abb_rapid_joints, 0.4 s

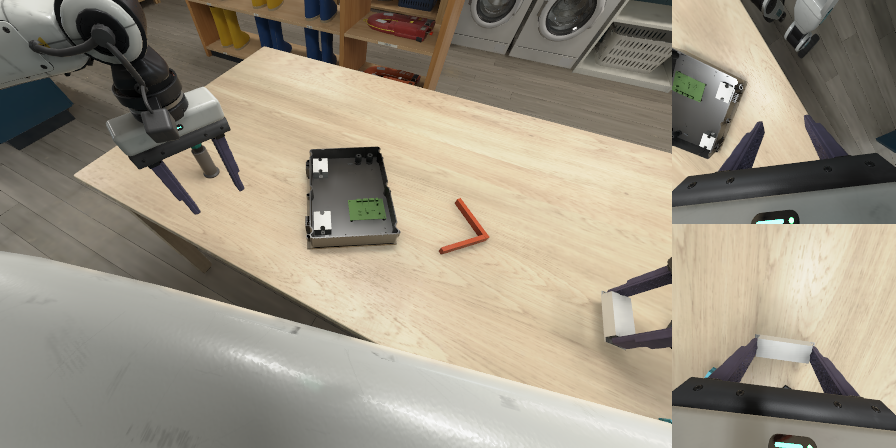R joints 84 82 -106 95 -93 68 -64, 387 -498 56, 0 0 -100, 98 -21 0, 93. L joints 94 70 -87 123 -85 95 -75, 369 299 216, 0 0 -100, -79 61 0, 75. Torso joints 376. Base. Camera 138 17 571, 53 13 -84, 24 -97 0
T_ROB_R: MoveAbsJ [83.6,81.9,-105.7,95.1,-93.2,68.0,-64.0], vmax, fine, tool0;
T_ROB_R: g_MoveTo 92.8;
T_ROB_L: MoveAbsJ [93.5,70.5,-86.9,123.1,-85.5,94.6,-74.6], vmax, fine, tool0;
T_ROB_L: g_MoveTo 74.5;
Set_torso [375.6];
Set_base [0.0,0.0,0.0];

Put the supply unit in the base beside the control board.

T_ROB_R: MoveAbsJ [85.7,76.8,-104.8,103.8,-95.7,71.9,-41.1], vmax, fine, tool0;
T_ROB_R: g_MoveTo 82.8;
T_ROB_L: MoveAbsJ [93.1,70.5,-87.3,123.2,-86.1,94.0,-74.6], vmax, fine, tool0;
Set_torso [379.8];
